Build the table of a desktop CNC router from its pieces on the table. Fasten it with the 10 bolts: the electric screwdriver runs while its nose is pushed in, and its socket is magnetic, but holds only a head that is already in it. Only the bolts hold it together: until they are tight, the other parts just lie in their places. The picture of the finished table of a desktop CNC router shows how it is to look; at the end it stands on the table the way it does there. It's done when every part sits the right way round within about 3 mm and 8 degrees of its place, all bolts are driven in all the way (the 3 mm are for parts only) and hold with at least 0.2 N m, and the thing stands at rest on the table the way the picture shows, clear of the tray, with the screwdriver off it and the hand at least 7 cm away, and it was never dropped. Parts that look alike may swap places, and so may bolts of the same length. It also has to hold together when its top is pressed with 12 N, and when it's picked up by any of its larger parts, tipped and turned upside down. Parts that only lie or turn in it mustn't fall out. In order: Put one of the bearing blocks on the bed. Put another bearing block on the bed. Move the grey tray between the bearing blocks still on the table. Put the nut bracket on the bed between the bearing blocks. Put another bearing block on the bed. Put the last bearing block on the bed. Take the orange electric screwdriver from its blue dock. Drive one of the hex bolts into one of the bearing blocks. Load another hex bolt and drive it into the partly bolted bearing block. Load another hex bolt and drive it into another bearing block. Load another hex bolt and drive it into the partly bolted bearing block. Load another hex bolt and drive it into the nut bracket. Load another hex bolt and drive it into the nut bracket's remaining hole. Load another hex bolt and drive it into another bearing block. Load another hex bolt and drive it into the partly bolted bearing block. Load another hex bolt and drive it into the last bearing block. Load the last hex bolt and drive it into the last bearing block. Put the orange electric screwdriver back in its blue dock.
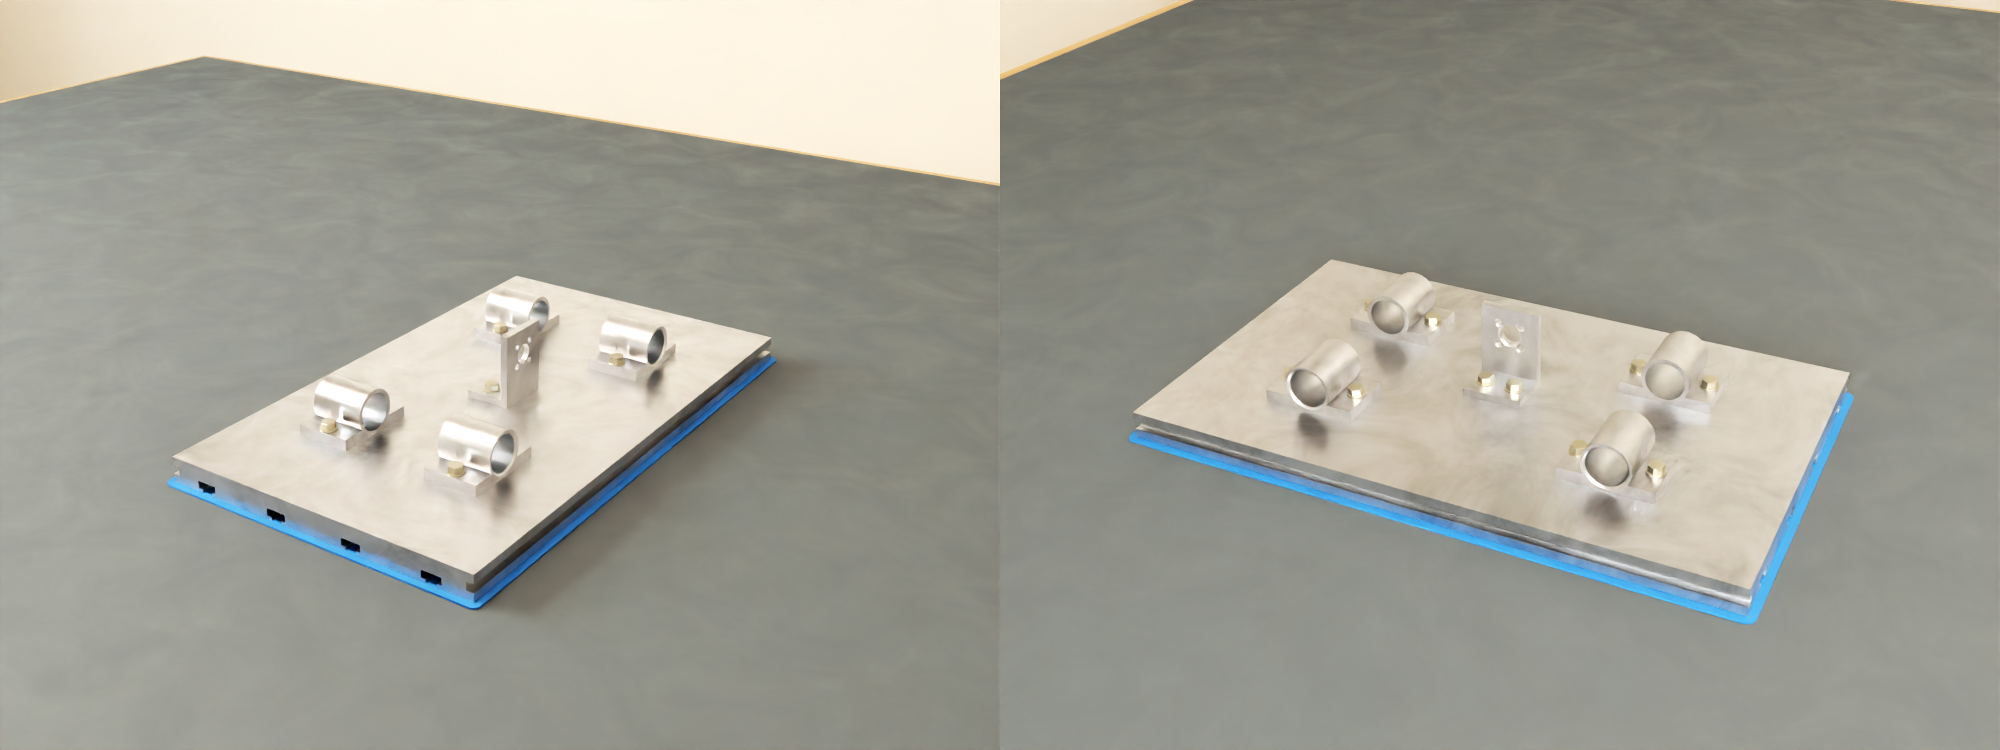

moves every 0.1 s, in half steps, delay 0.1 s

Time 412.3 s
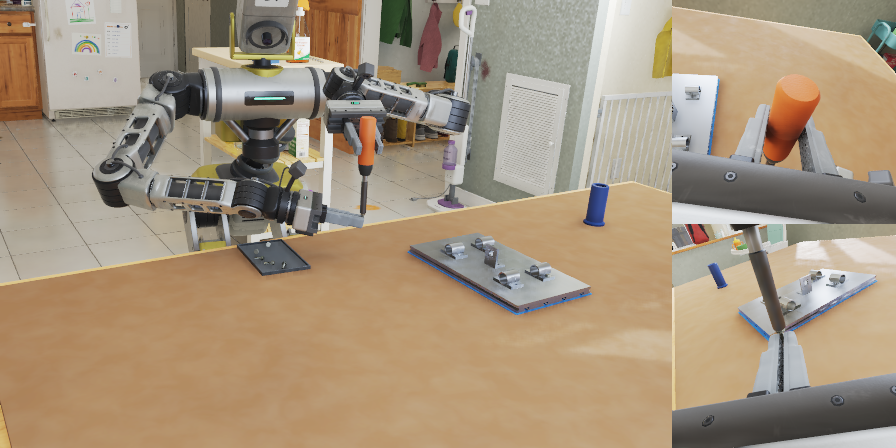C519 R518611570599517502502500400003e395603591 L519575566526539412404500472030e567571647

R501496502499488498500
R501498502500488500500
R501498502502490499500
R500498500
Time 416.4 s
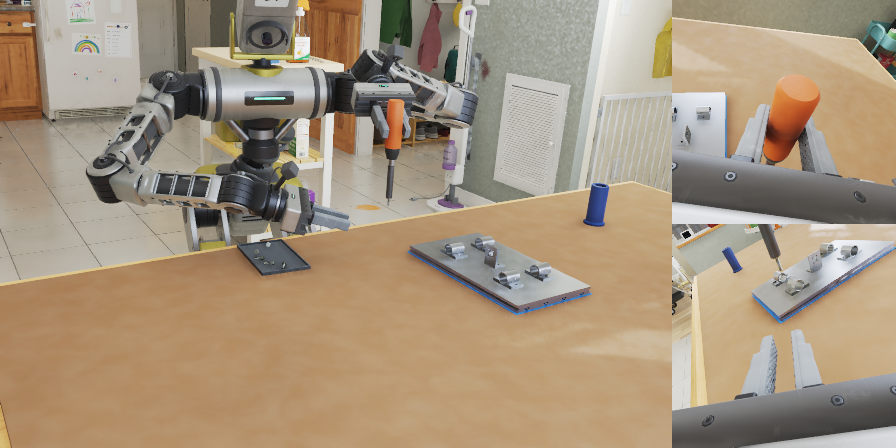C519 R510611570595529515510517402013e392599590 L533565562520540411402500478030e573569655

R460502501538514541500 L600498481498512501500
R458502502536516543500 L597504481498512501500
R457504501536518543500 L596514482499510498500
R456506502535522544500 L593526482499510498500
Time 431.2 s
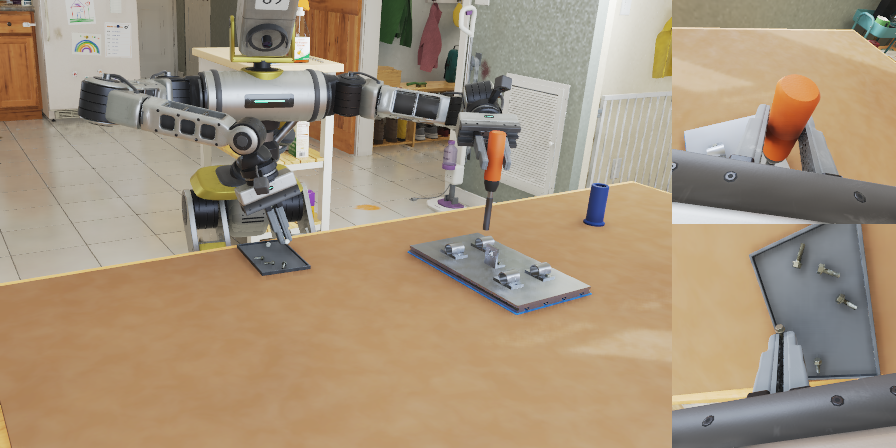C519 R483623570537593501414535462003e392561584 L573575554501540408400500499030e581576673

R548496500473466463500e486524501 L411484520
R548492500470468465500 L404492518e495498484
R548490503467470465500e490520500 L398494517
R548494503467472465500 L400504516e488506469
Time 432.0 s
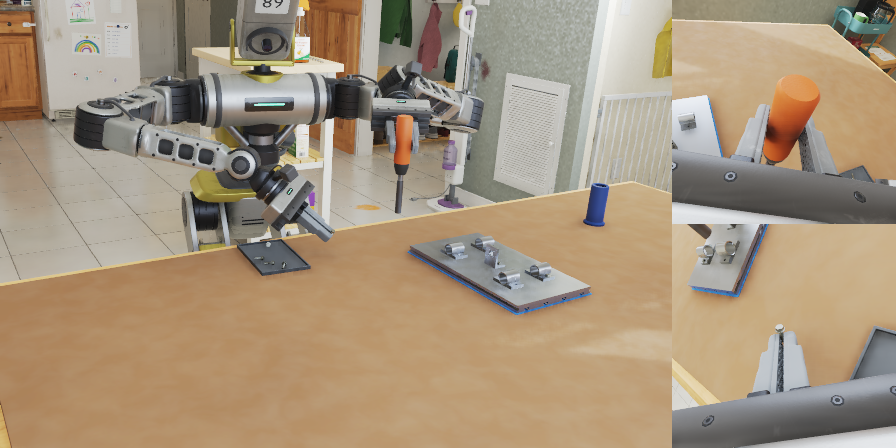C519 R504620571581558489464534413003e389573584 L531573563501539408400500499030e578574664

R544480501458482470500 L432502511
R540482499459488471500 L452502510
R539486497464490475500e512574516 L472506507
R533482497472494481500 Le495500494
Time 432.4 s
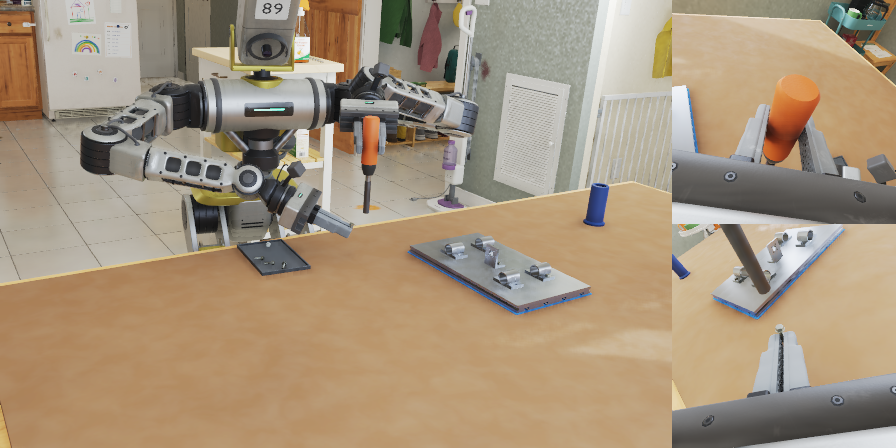C519 R513617571593535485480511403003e391585585 L518574565502539408400500498030e574575656

R526484497480496488500e514530512
R515494496491498495500 Le499506498
R509490498e508498507
Le499504498
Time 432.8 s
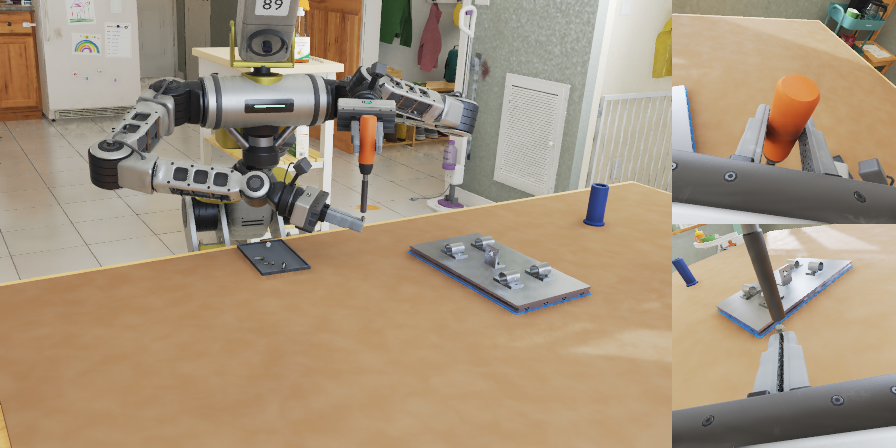C519 R518613570595526484484500401003e394592586 L518575565501539408400500499030e573574655

Re501498504
Le499506498
R500496500499500498500e500496503
hold
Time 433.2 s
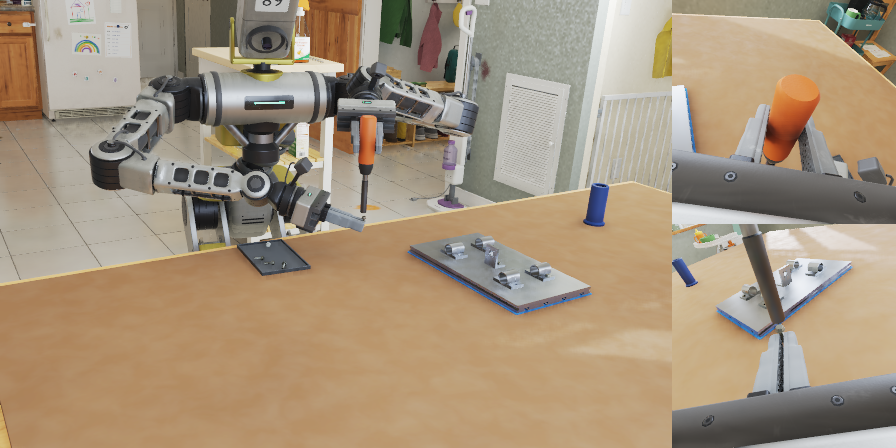C519 R519614570595526484484501401003e394592586 L518575565501539408400500499030e573574655

hold
hold
L500498500500498500500
hold
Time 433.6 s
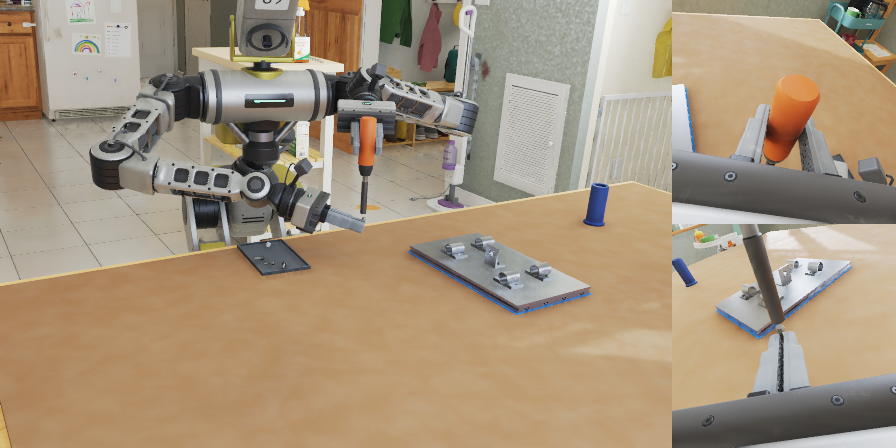C519 R519613570595525484483501401003e394592587 L518575565502539408400500498030e573574656

hold
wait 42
R498498501
R498494501501496502500
R497492500501492502500
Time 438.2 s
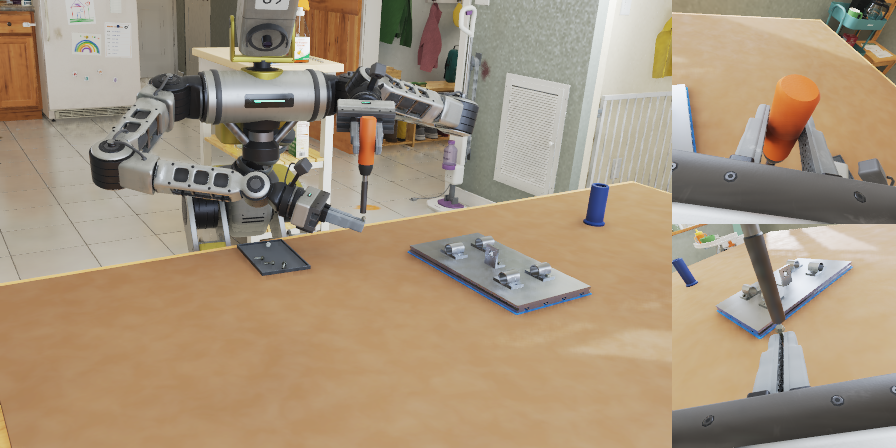C519 R518613570596525485484501401003e394592586 L518574565502539408400500498030e573574655

R498490497500492500500
R498490497500494500500
R498490497
R500492500500496500500
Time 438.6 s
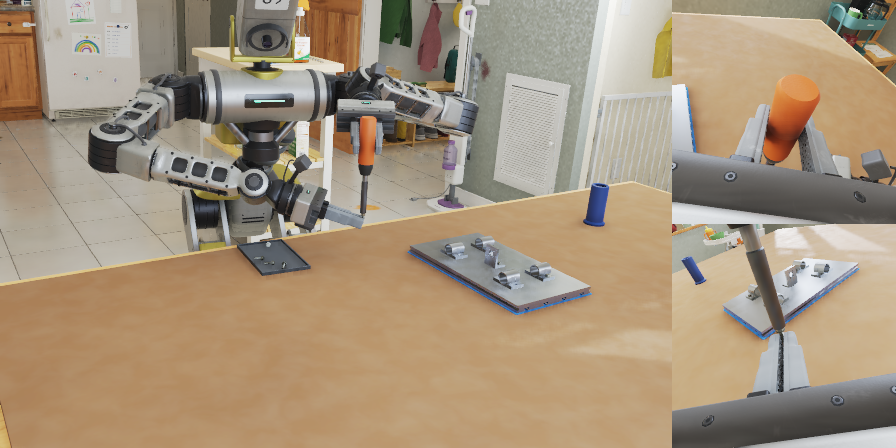C519 R518611570596526490489501401003e395584584 L518574565502539408400500498030e573574655

R500494503500492500500
R501494502500488500500
R501494502499486498500
R501494502499486498500
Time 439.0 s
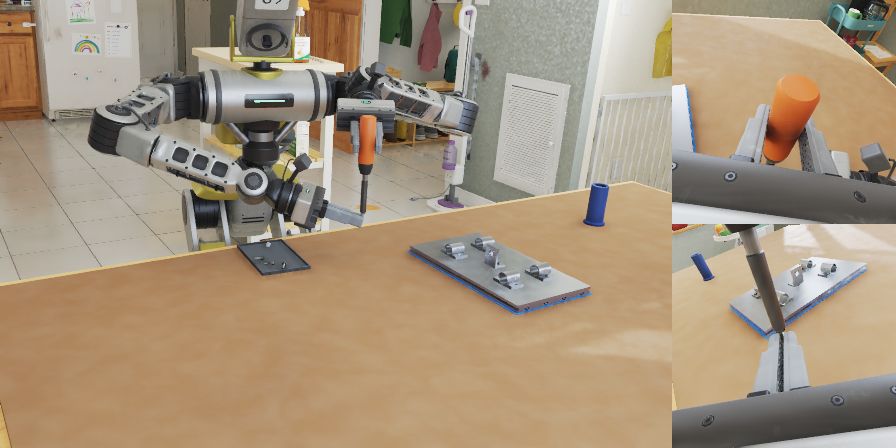C519 R518610570597526496496501400003e397575583 L518574565502539408400501498030e573574655

R500498500500488500500
R500496500500488500500
hold
R500498500500498500500
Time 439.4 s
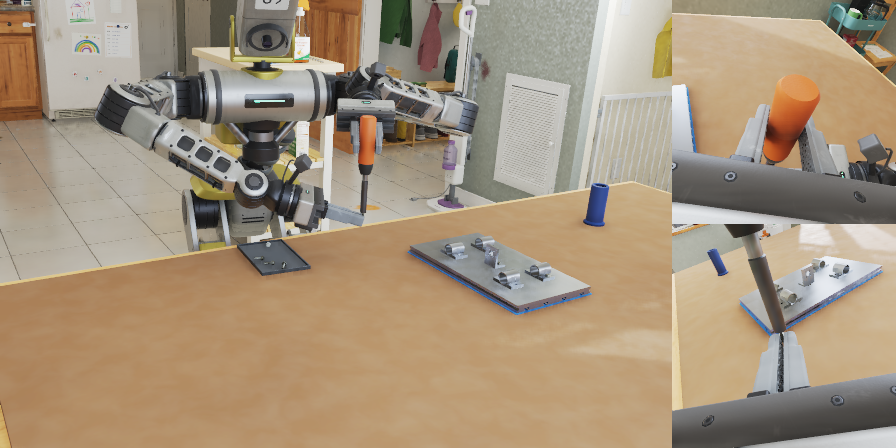C519 R518610570596526505505501400003e401565583 L518574565502539408400500498030e573574655

hold
hold
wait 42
R500498500500500500514
R500498500500500500511
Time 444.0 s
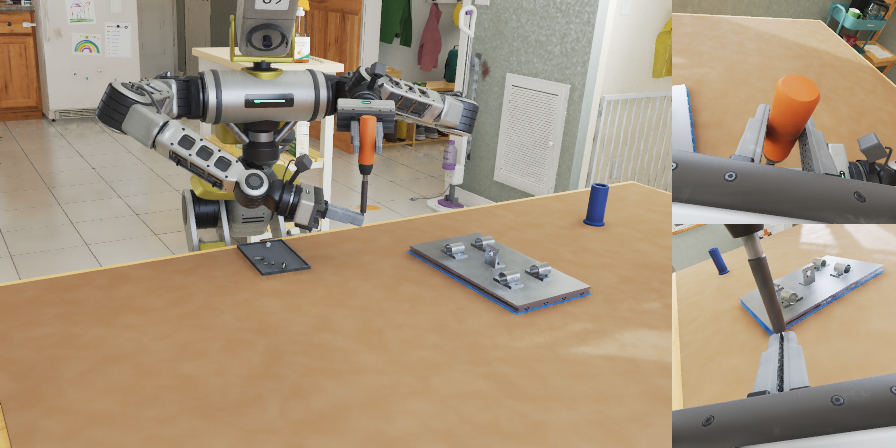C519 R518610570596526505505501400003e402564583 L518574565502539408400500498030e573574655

hold
R497504500
R494504499 L500496503
R493504501 L502490503
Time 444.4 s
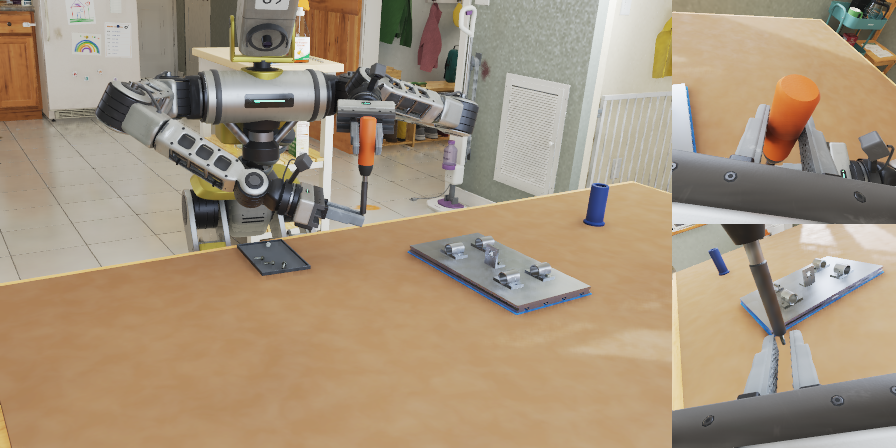C519 R518610570596526505505501400014e402563583 L518575565502540408400500498030e573574655

R490502500 L508482501
R483500504 L522472498
R473498508 L539464497
R472496522 L559464494
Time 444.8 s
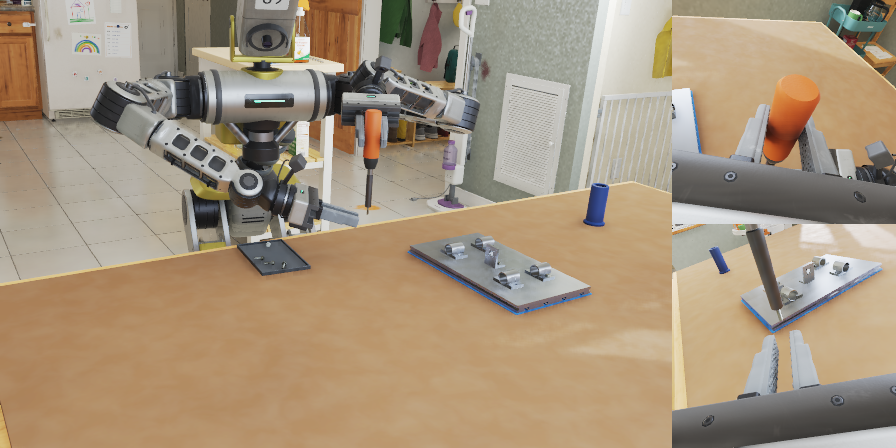C519 R515610570596526505505501400014e400564583 L521570565502540408400500498030e574572656

R470496537 L581466489
R473498552 L592474488
R479502560 L598482488
R486506552 L601494486
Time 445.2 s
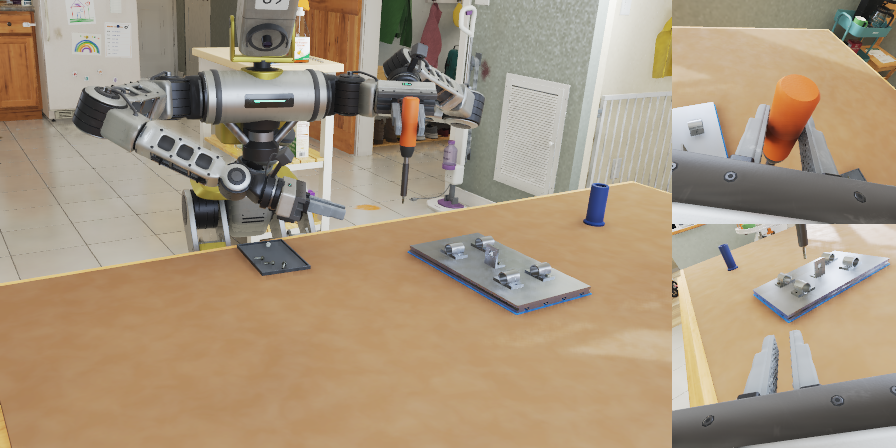C519 R508609579596526505505501400014e390566584 L539564563502540408400500498030e578571664

R495506535 L602504483
R501502520 L597518481
L593526482
L586534483
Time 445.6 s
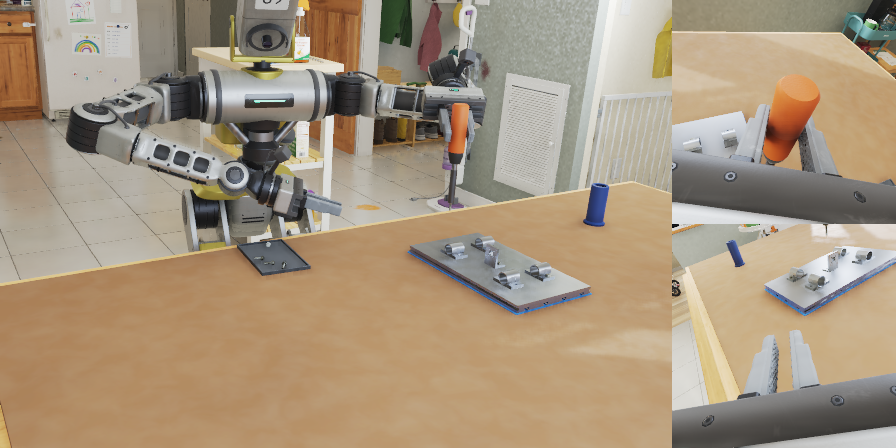C519 R507610586596526505505501400014e385575586 L561566559502540408400500498030e581573672

L579546483500502500500
L566554486
L552556492e502514512
R500500500 L533552497
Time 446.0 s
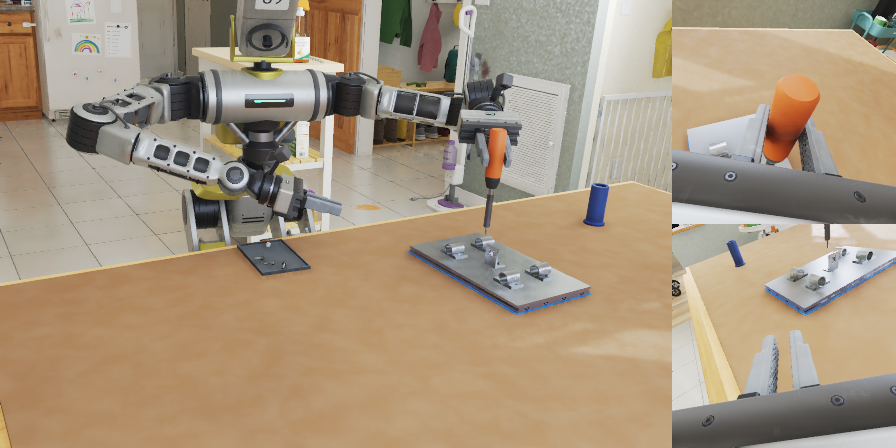C519 R507610586596526505505501400014e385575586 L577577556500539408400500499030e582576675

L516546498
L504536499
L501522502
L500512503
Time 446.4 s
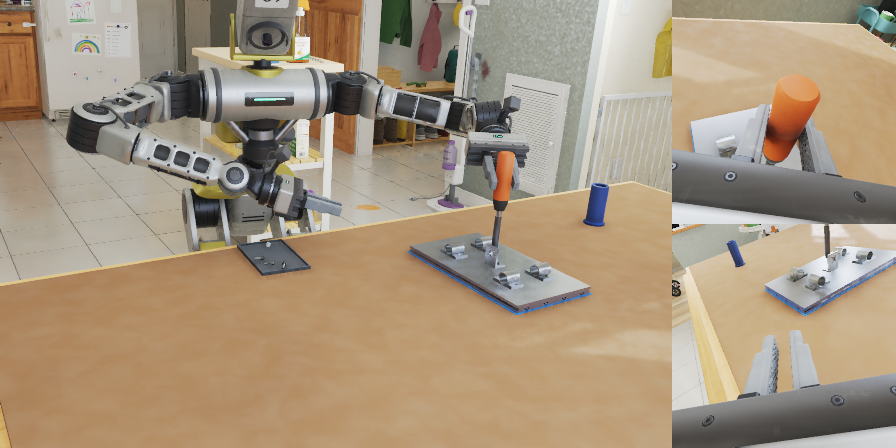C519 R507610586596526505505501400014e385575586 L580586555501539408400500499030e582579676

L498508501
L498506501
L500506500
L500506500
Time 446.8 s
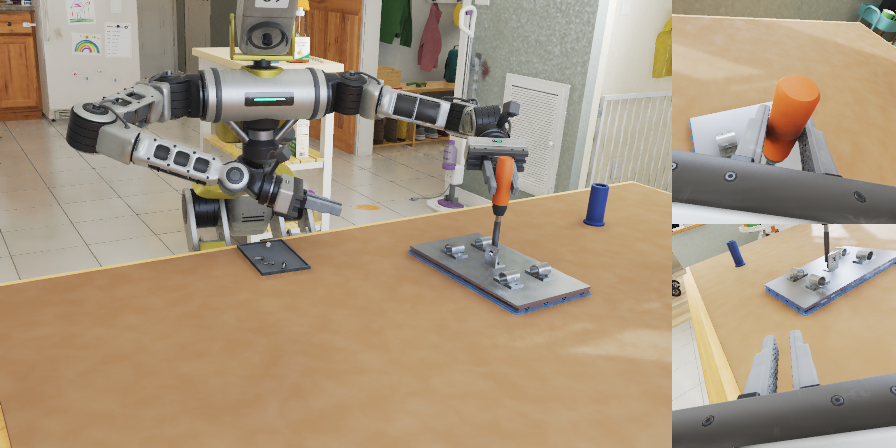C519 R507610586596526505505501400014e385575586 L580588556501540408400500499030e582580677

L498506501
hold
L498502501
hold
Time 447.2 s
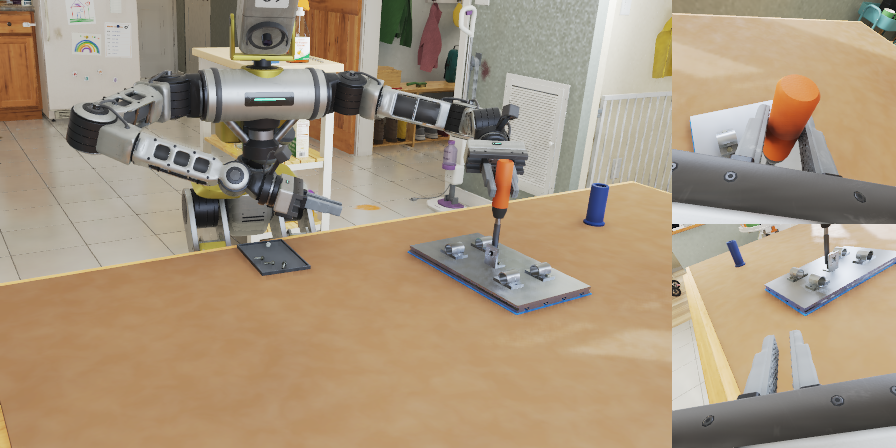C519 R507610586596526505505501400014e385575586 L580589556501540408400500499030e582581677

hold
hold
hold
hold
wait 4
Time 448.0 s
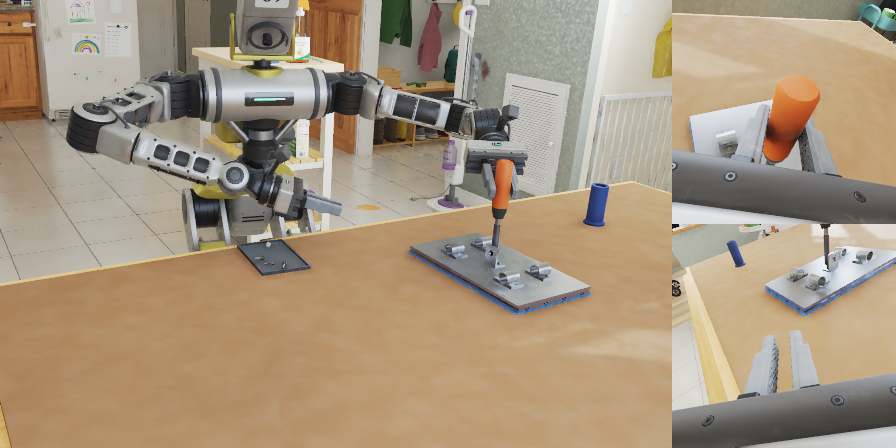C519 R507610586596526505505501400014e385575586 L580590556501539408400500499030e582581677

hold
hold
hold
hold
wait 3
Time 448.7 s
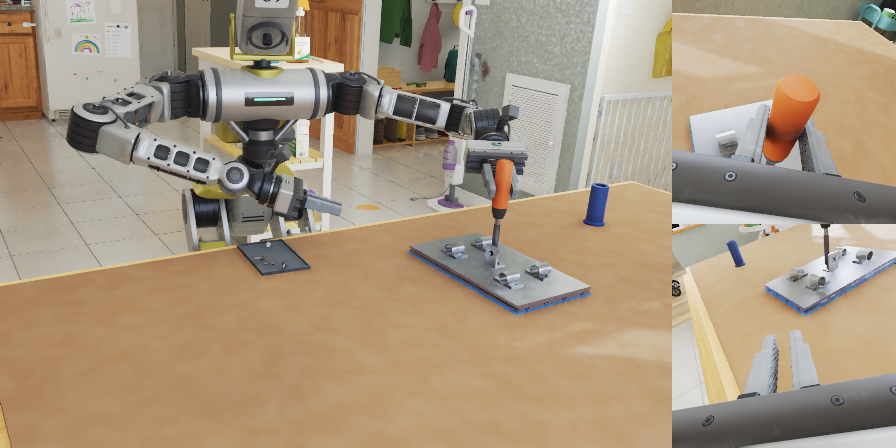C519 R507610586596526505505501400014e385575586 L580590556501539408400500499030e582581677

hold
hold
hold
hold
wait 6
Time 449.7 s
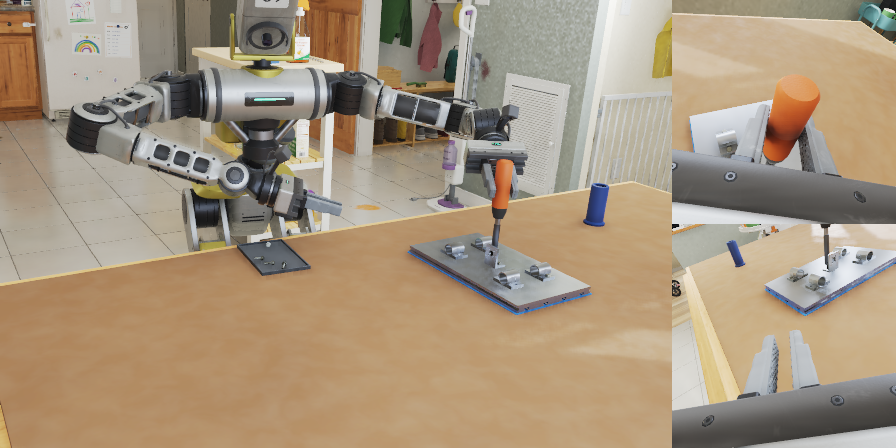C519 R507610586596526505505501400014e385575586 L580590556501539408400500499030e582581677

hold
hold
hold
R498502497494500502500 L501502502
R497502492489500506500 L501506502
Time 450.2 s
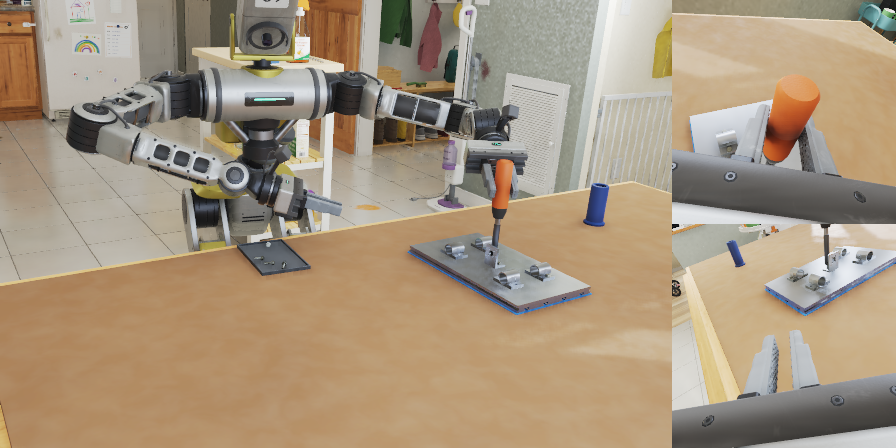C519 R507611586596526505505500400014e385575586 L580590556501539408400500499030e582581677

R498502494
hold
hold
hold
Re504486499
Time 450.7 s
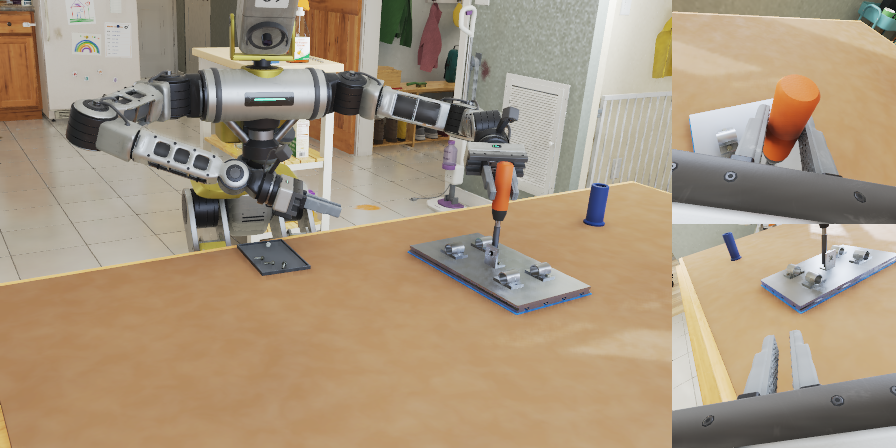C519 R507611585596529504505496400014e385573585 L580591556501539408400500499030e582581677

Le500500500
R500502500498500501500e508480497
R498504497495500504503e510470497 Le500508500
R494496487483498511500e496492501 L498502501
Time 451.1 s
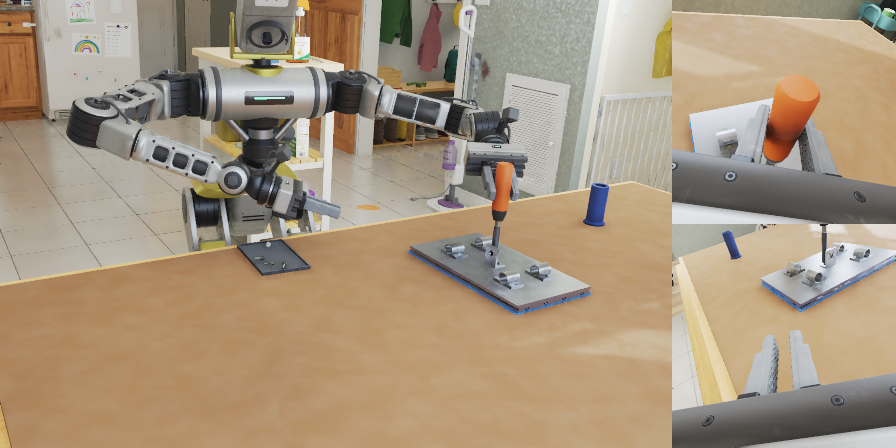C519 R507612585595530504505497400014e386571585 L580591556501539408400500499030e582580678

R485506478472498522497e484516505 L497516500e501512502
R479502468461496528500e490490503 L497514500
R478504463457494532500 L498518501
R480508462459490535500 L500522500
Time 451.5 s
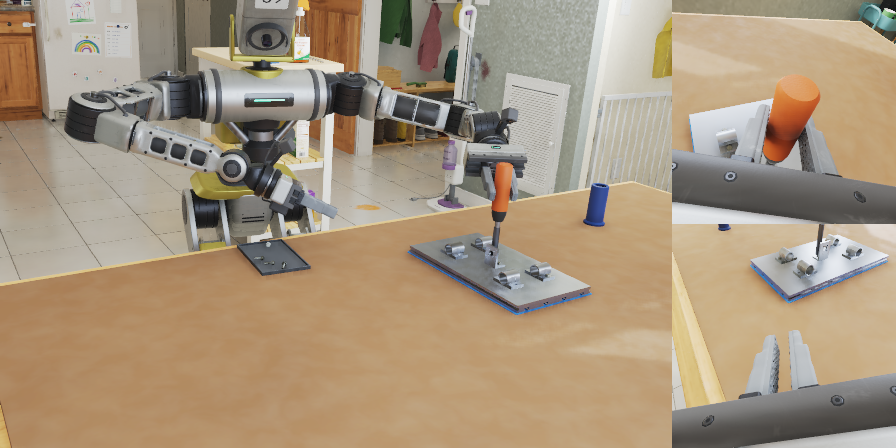C519 R504611581590543499509477403012e385569586 L580591556501539408400501499030e582581678

R478506463460488537500 L500520500
R478504466462486538500 L500520500
R478506466463484540500
R478506466466482540500 L500520497
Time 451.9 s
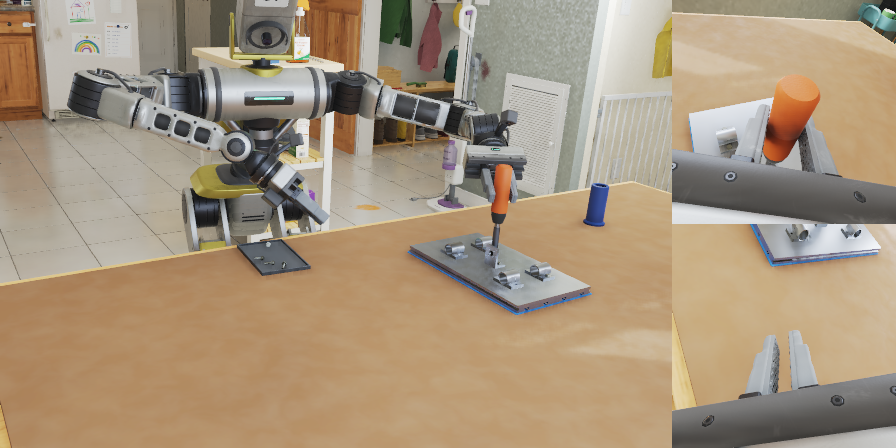C519 R499613573576564489527454416012e388558586 L580592556501538408400501499030e582582678

R477506465467482539500
R476508463468480541500 L500520500
R474508462472478542500 L500520500
R474508464475476543500
